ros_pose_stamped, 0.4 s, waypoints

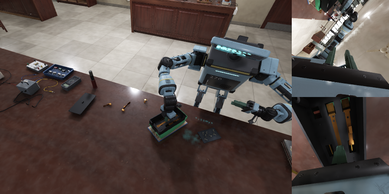R 612 -322 101, 0 0 -100, 54 84 0, 0. L 430 72 282, 0 -100 8, 50 7 86, 30. Base. Camera 1272 -222 1009, -65 -26 -72, -39 92 1
right_pose: {position: {x: 0.6119, y: -0.3221, z: 0.1007}, orientation: {x: -0.283, y: -0.959, z: 0.002, w: 0.001}}
right_gripper: {position: 0.0000}
left_pose: {position: {x: 0.4298, y: 0.0723, z: 0.2818}, orientation: {x: 0.653, y: 0.176, z: -0.192, w: 0.711}}
left_gripper: {position: 0.0296}
base: {forward: 0.0000, left: 0.0000, turn_left: 0.000}

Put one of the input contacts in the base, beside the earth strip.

right_pose: {position: {x: 0.6033, y: -0.3316, z: 0.1535}, orientation: {x: -0.287, y: -0.958, z: 0.001, w: 0.000}}
right_gripper: {position: 0.0400}
left_pose: {position: {x: 0.4292, y: 0.0722, z: 0.2822}, orientation: {x: 0.654, y: 0.175, z: -0.192, w: 0.711}}
